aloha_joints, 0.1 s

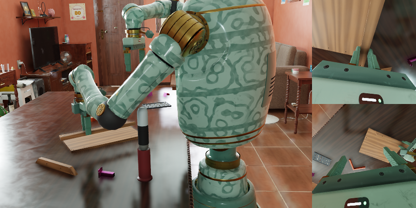R joints 117 31 -100 116 -106 100 -128, 400 -97 294, -1 1 -100, 0 100 1, 110. L joints 44 15 -38 90 91 -143 -28, 493 145 77, -1 0 -100, -83 55 1, 23. Torso joints 322. Base. Camera -241 1086 483, 41 -88 -26, -91 -42 -3
[0.770, 0.270, -0.659, 1.576, 1.591, -2.497, -0.492, 0.21, 2.038, 0.544, -1.746, 2.030, -1.849, 1.744, -2.235, 1.00, 0.322, 0.000, 0.000, 0.000]

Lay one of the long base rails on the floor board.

[0.806, 0.177, -0.698, 1.486, 1.502, -2.437, -0.539, 0.00, 2.038, 0.545, -1.746, 2.029, -1.848, 1.743, -2.240, 1.00, 0.322, 0.000, 0.000, 0.000]
